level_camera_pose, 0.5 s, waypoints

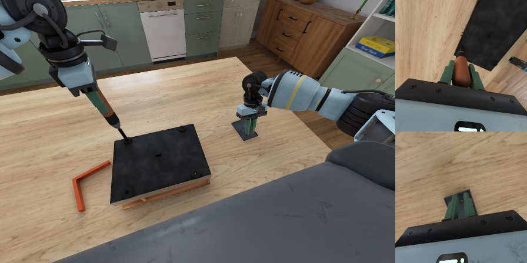R 229 502 383, 10 93 -36, -97 1 -26, 14. L -260 267 295, -1 100 1, 48 1 -88, 32. Base. Head -18 53. Camera 550, 0 80 60, 100 0 0
R557625346510593464403501474014 L435567324499600501548501412032 B500500500 E500500

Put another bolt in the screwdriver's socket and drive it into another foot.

L435568324499600501548501412000 E501500
